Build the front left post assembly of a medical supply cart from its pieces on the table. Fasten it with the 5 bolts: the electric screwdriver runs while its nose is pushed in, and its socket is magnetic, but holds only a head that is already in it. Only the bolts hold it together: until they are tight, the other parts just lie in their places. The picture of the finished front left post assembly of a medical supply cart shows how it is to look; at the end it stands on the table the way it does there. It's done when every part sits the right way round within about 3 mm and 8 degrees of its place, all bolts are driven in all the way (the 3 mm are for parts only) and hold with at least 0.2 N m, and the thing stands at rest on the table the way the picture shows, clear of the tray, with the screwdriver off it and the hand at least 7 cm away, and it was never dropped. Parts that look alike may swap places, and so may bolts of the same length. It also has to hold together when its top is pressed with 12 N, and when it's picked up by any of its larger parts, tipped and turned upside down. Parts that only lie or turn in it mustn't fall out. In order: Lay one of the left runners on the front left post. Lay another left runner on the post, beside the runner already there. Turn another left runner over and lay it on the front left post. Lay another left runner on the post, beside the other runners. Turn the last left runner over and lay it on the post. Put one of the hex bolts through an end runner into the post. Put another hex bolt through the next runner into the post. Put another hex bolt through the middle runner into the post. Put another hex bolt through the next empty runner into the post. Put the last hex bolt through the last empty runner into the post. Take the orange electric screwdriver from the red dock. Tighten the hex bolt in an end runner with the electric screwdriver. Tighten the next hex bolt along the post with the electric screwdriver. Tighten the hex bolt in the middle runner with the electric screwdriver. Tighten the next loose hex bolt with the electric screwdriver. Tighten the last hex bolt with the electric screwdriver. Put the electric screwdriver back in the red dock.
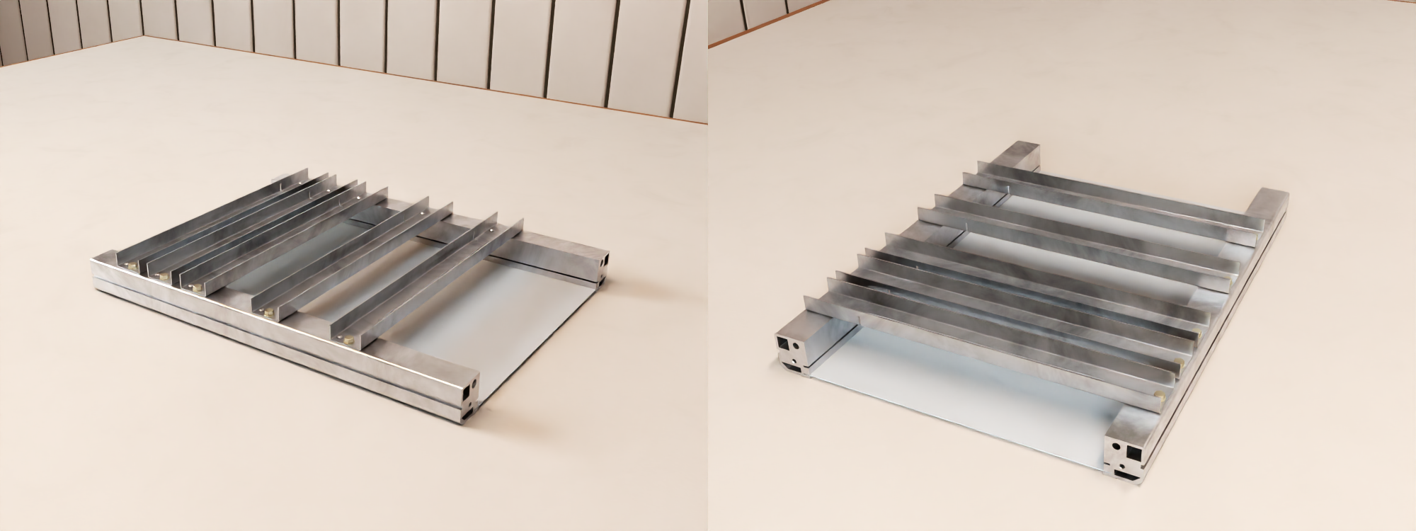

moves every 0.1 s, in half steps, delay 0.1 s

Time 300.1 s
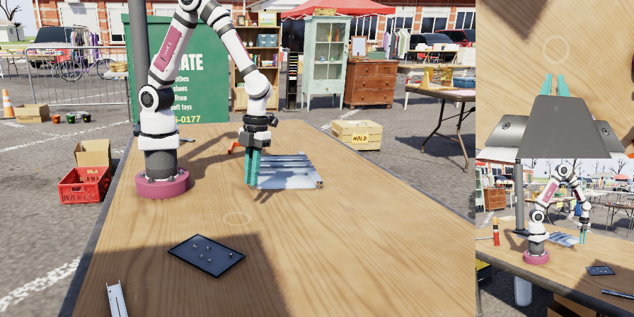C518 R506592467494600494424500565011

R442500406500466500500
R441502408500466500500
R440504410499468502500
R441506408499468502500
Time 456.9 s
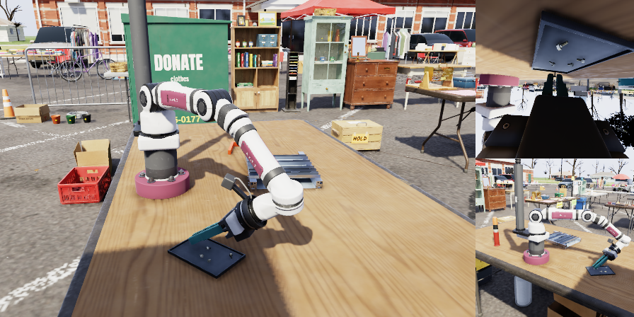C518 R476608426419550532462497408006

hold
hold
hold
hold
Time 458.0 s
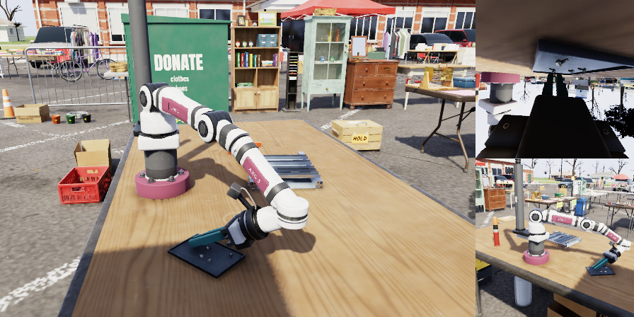C518 R476610426418547533461497408006

R500504500
R498504499
R500500500
R500500500
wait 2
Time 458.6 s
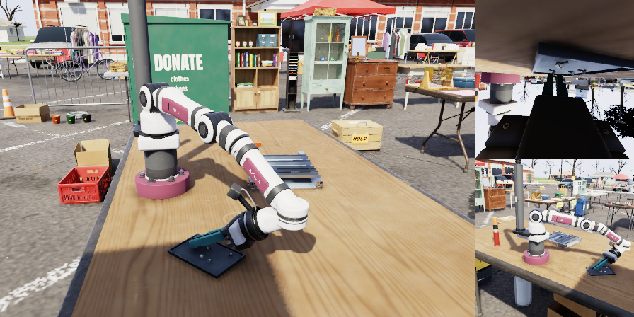C518 R476610426418547533461497408006

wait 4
R500500500500500500514
R498500499500500500513
hold
R500500500
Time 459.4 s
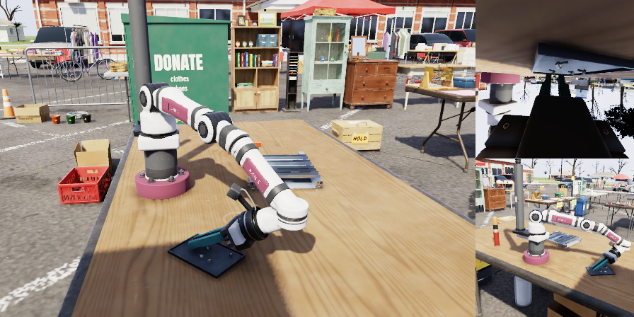C518 R475610426418547533461497408019

hold
R500498500497500490500
R498500499490500475500
R501502498483502463500
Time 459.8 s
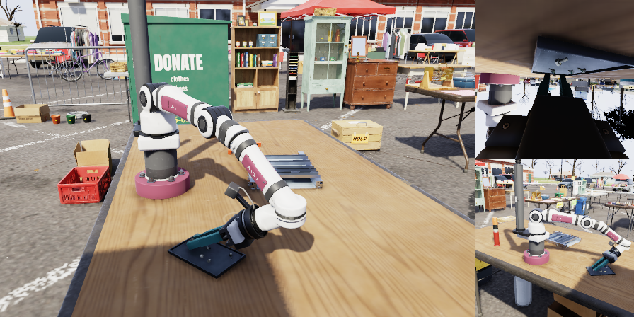C518 R475610426421553531462498408019

R503504499480504455500
R504504499477504450500
R504502501477502445500
R504502499477502443500
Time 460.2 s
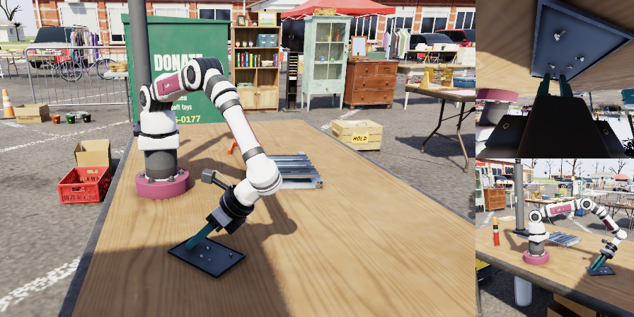C518 R475611426446581522459497409019

R503502499477502443500
R503502499478502446500
R503500499479500450500
R503500499482500456500
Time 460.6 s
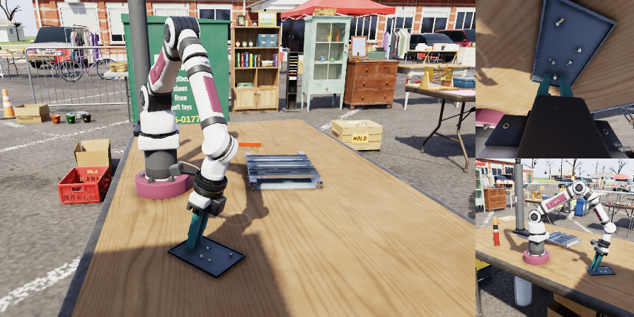C518 R475611426482598509457500410019

R503500497483500463500
R501500496491500478500
R499500497496500492500
hold
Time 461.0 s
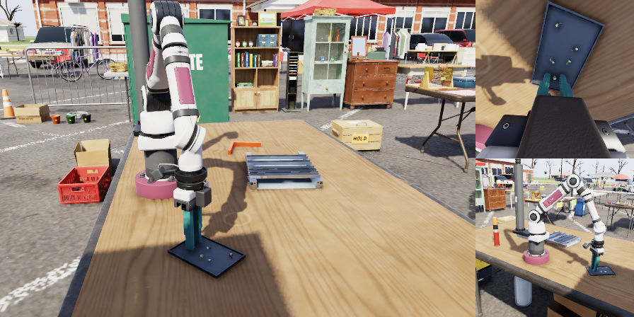C518 R475611426500600501456501410019

R500500500
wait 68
R500500500500500500481
hold
hold
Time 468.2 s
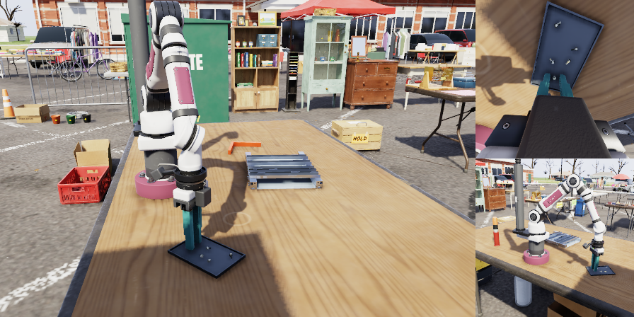C518 R475611426499600501457501410019

hold
hold
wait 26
R500494500
R500486500
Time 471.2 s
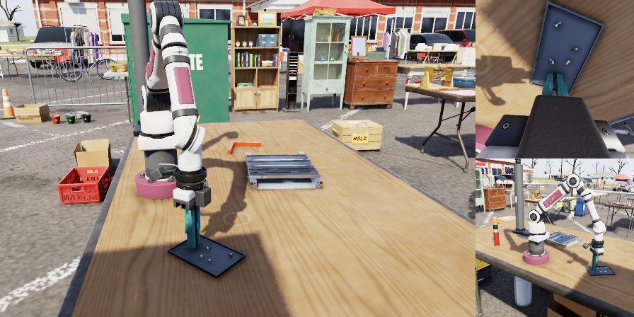C518 R475611426499600501457501410006

R506476508500502500500
R517470519500506500500
R533468535500510500500
R547468548501516498500
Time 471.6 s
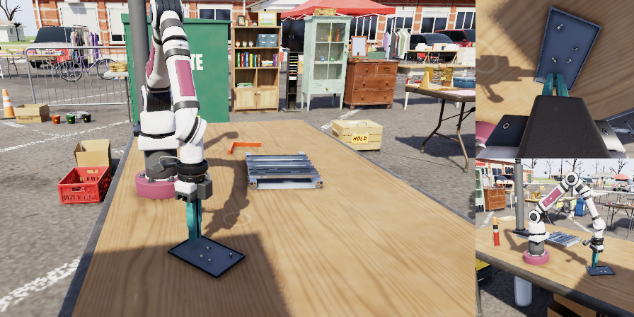C518 R478606429499600500454500411006

R558474560503520499500
R566480567503522499500
R570486573503524499500
R571488577503524499500
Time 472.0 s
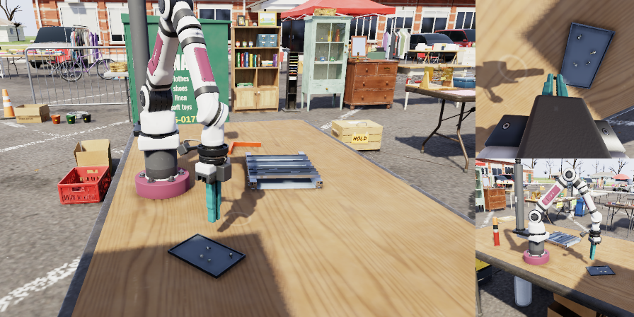C518 R492600444499600500440499420006

R572488580503524499500
R574490580503526497500
R574490579503526497500
R575492577503524497500
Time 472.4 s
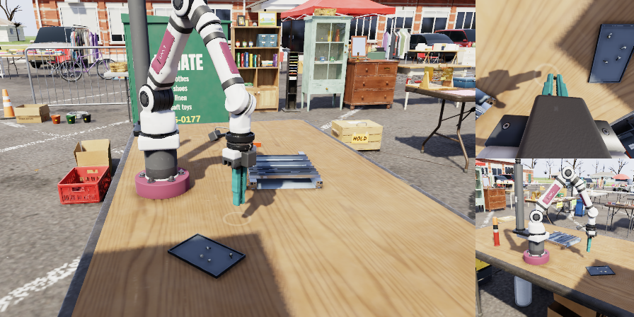C518 R505598458499600500428499431006

R573492576503524499500
R573492576503526499500
R574492574503526497500
R574494574503524497500
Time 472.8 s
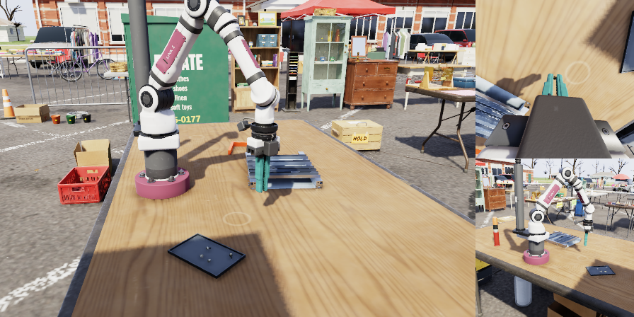C518 R520596474498600500416498445006

R574496574501524498500
R571498575501524498500
R573502576503526497500
R575504577503526497500
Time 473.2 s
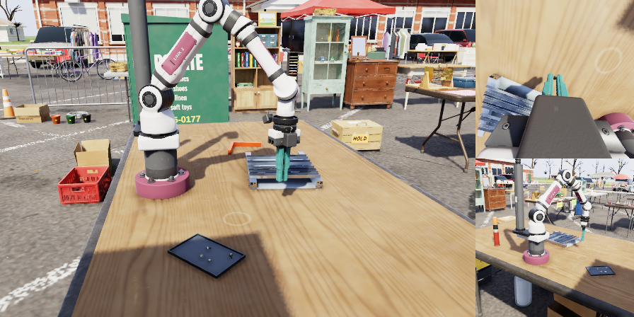C518 R534595490498600499408498461006

R576506579503524497500
R575506577501524498500
R573506576501524498500
R573508578501524496500
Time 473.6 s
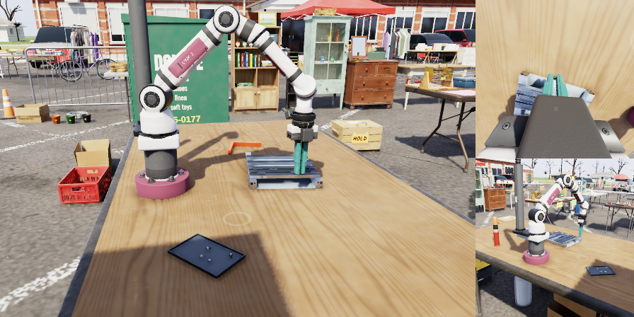C518 R550596506498600499402498478006

R564516571503522497500
R556522559503520497500
R541526542501514496500
R527528526501508498500
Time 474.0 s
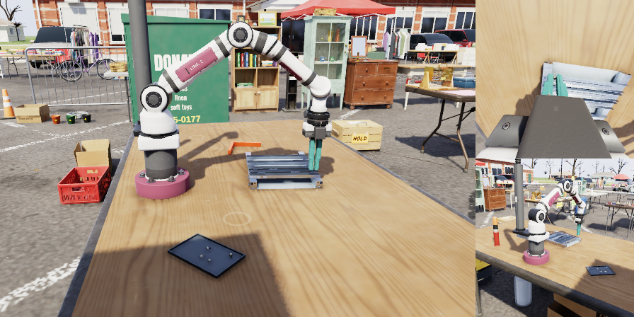C518 R562600519499600500400499493006

R515524512501504498500
R507516505
R502508501
hold
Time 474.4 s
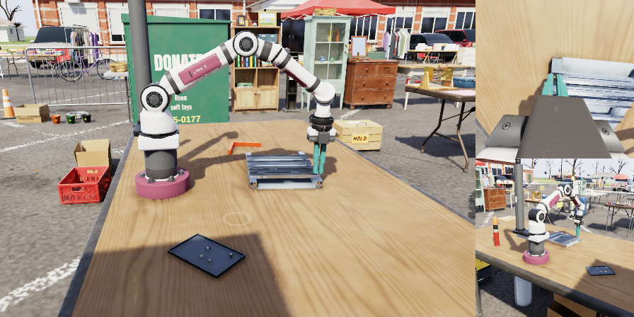C518 R565604522500600500400500496006

hold
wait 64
R502502501
R502504501
R500506500
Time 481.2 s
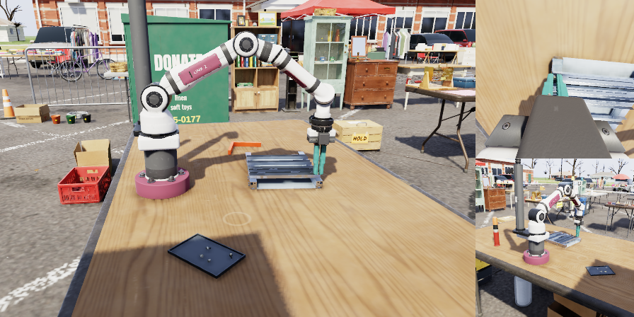C518 R565605522500600500400500496006

R500508500
R500506500
R501504498
R501504498
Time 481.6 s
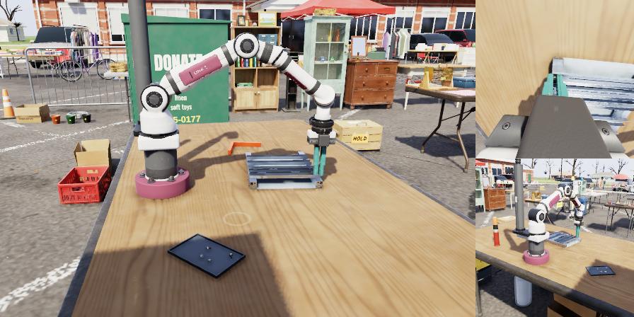C518 R565606522500600500400500496006

R501504498
R500506500
hold
R500500500
hold
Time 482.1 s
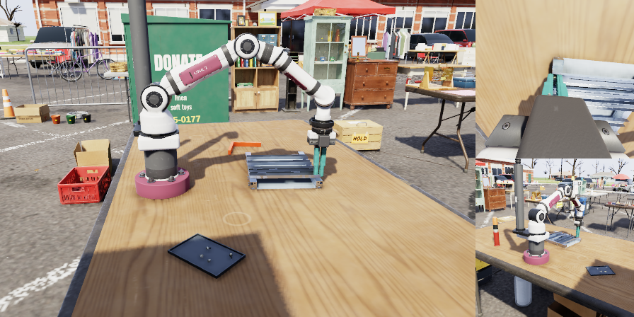C518 R565606522500600500400500496006

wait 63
R501500498500500500514
R501500498500500500506
hold
hold
hold
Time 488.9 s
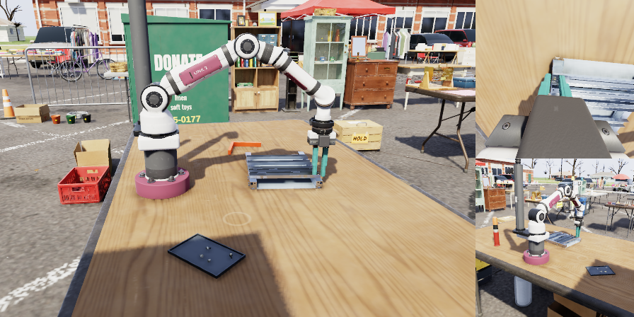C518 R565606522500600500400500496012

hold
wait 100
R499498502
R497494501
R498484499
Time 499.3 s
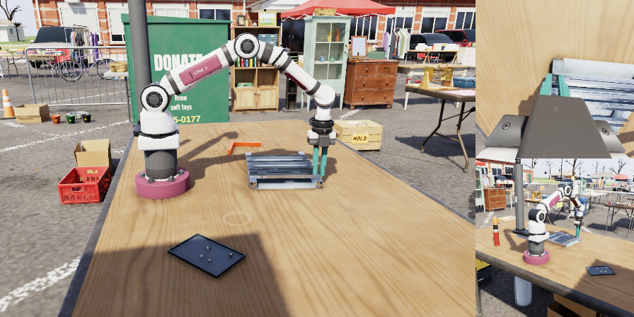C518 R565606522500600500400500496012

R500474500
R496468494
R489464483500500500503
R476468464497500501500
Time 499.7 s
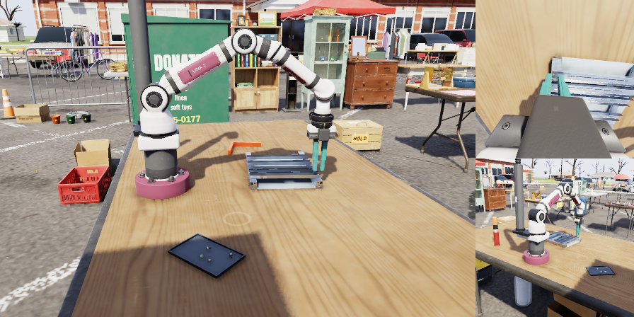C518 R564599520500600500400500496012

R464476445496498501500
R453484429496498501495
R446488418495498502500
R441492414493498502500
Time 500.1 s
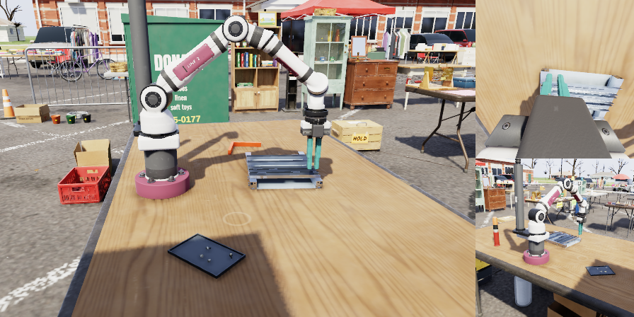C518 R555595506501600498400500495010

R439496413493498502500
R439498413493498502500
R440498411493498502500
R440500411493498502500
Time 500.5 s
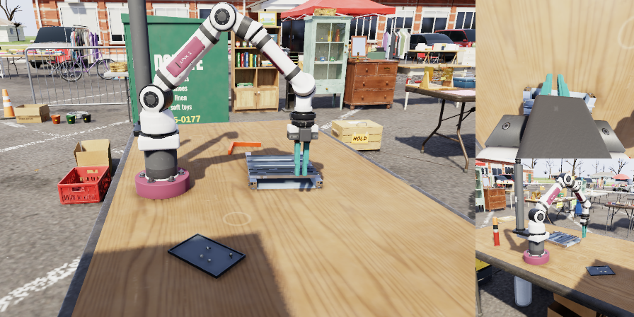C518 R542594488501600494400501493010

R438500411493500502500
R438502411491500501500
R439504413491498501500
R440506411493498502500
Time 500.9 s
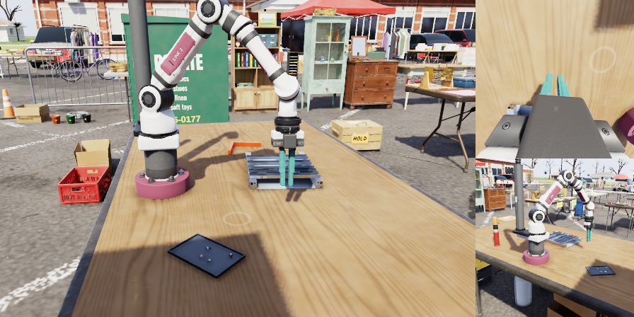C518 R530595470501599490400501492010

R442508410493498502500
R441512412493498502500
R439514413491498501500
R440514411491498501500
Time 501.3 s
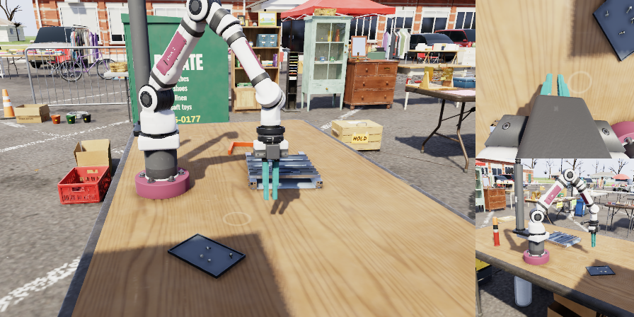C518 R518597452502599486400501490010

R438514409493498502500
R439516407493498502500
R441520408491498501500
R443522413
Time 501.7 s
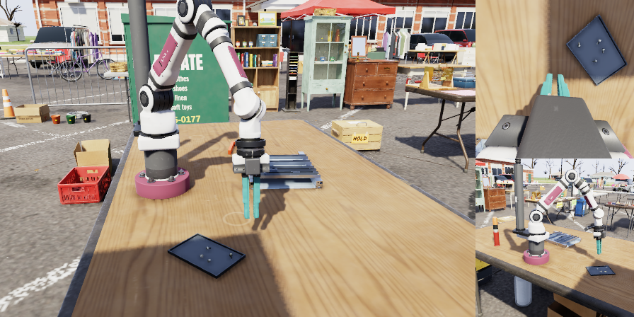C518 R504601430502598482401500489010

R447524420494500500500
R456526436494500500500
R469530455494500500500
R483526475
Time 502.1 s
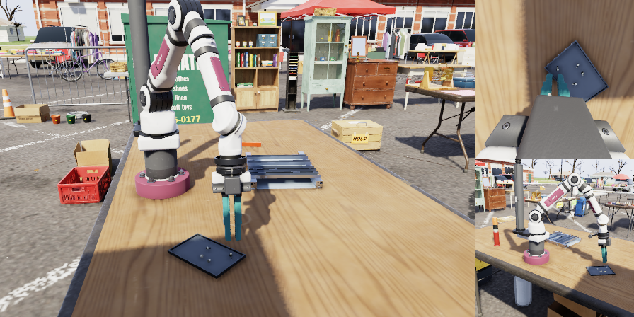C518 R496606420503598480401501488010

R493518489
R499512496
hold
hold
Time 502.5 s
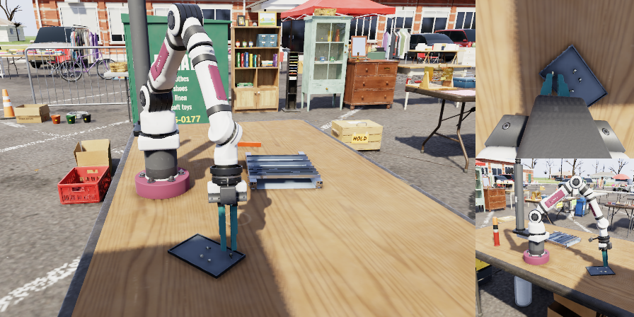C518 R496609418503598479401500489010

hold
hold
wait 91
R500502500499496502500
R503506499499488502500
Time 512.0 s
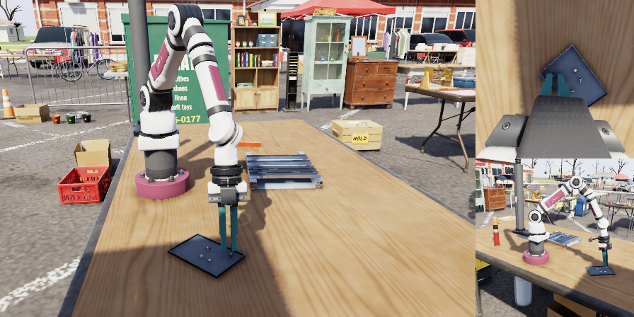C518 R496609418502598479401500487010

R508508496500482500500
R505510498500484500500
R503510499
R500510500
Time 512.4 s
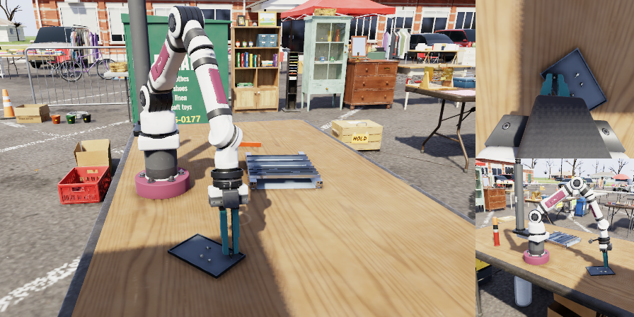C518 R496611418504598479403499478010

R499508502
R499506504
R501504504
hold
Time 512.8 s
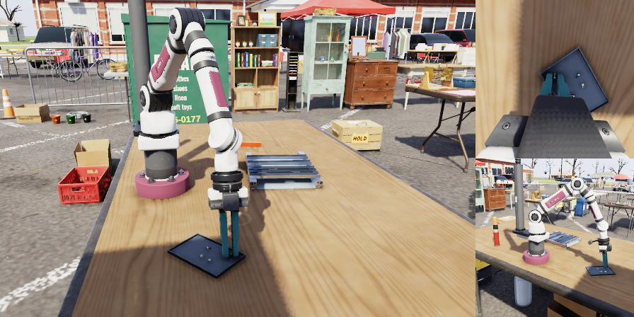C518 R496612418504598479403499478010

R500502500
hold
R500500500
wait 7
R501500498500500500490
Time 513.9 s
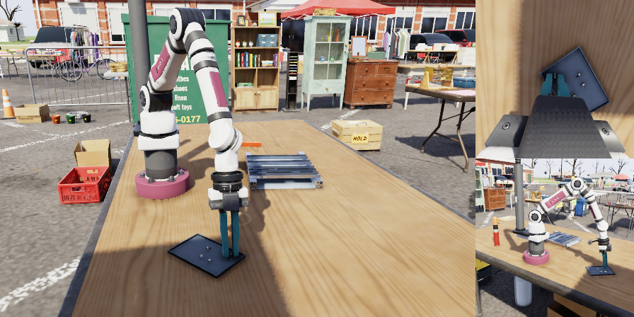C518 R496612418504598479403499478010

hold
hold
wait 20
R500498500
R500494500
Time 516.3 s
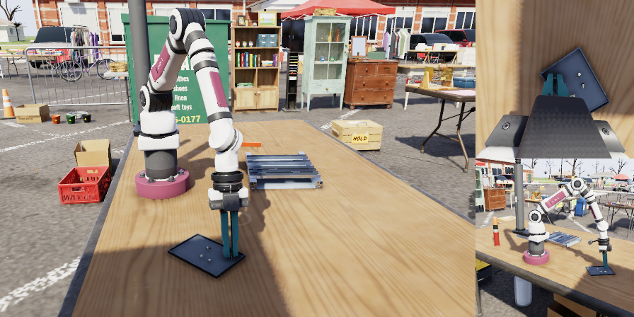C518 R497612418504598479403499478006

R498492499502502501500
R498490499508506501500
R500488500518516502500
R502490501528524505500
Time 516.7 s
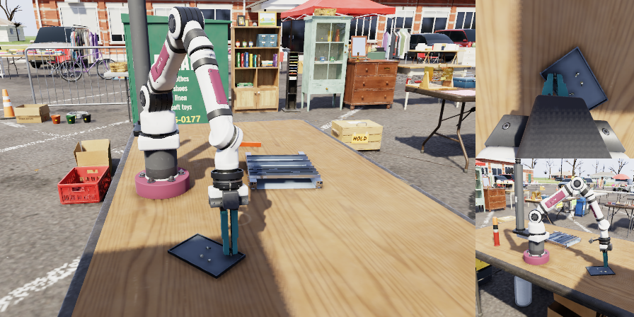C518 R496610418502599485401500483006

R499494502539528505500
R499496502544532502500
R502496501545536499500
R502496501546536497500
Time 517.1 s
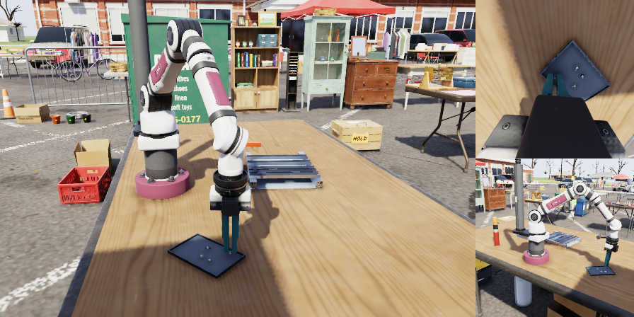C518 R497609418500599515400499506006

R499498502545536492500
R499498502546536490500
R502498501544536488500
R502500501544534483500
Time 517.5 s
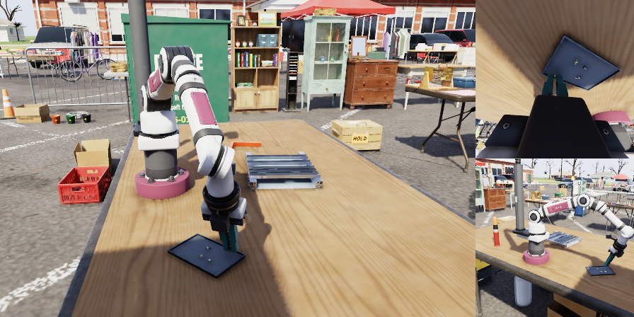C518 R497608418513589544405498531006

R500502500543536481500
R497504501541536478500
R497504501540536476500
R499502502538534475500
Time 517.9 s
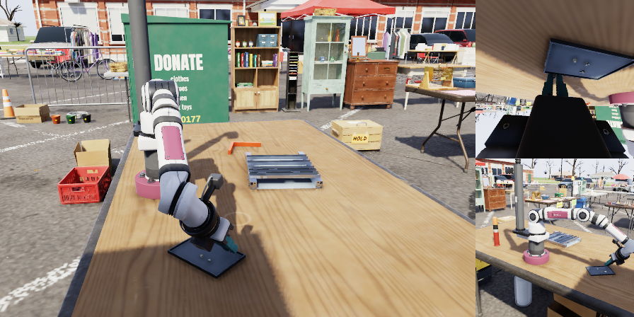C518 R497608418539568562416499554006

R500504500534530476500
R500506500526526479500
R500506500516518484500
R500506500507510492500
